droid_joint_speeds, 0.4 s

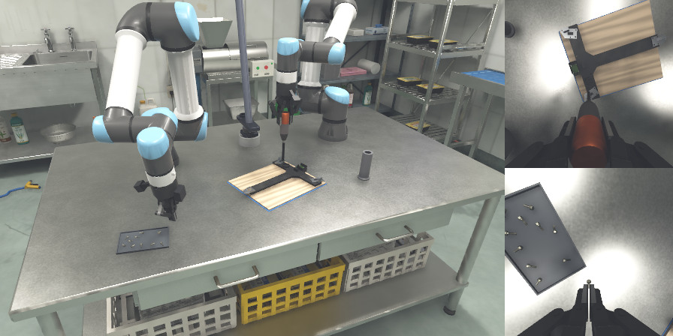R joints -20 16 113 116 88 -74, 544 -445 67, -21 11 -97, -79 57 23, 2. L joints 42 -10 120 110 90 42, 266 52 210, 0 0 -100, 0 -100 0, 35. Camera 1451 -521 700, -82 31 -48, 35 94 0

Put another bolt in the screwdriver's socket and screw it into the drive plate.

[0.08, 0.06, -0.16, -0.54, -0.15, 0.55, 1.00, 0.00, 0.00, 0.00, 0.00, 0.00, 0.00, 1.00]
